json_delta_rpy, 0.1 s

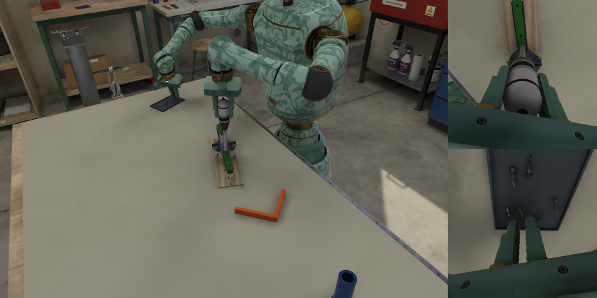R 467 -394 29, -21 -18 -96, 67 -74 -1, 10. L 494 224 228, 1 -1 -100, 78 -62 1, 36. Base. Camera 908 1126 779, -34 -75 -57, -90 44 -5

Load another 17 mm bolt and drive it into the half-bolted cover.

{"left": {"position": {"x": 0.7, "y": 0.0, "z": -0.5}, "grip": 0.01}}
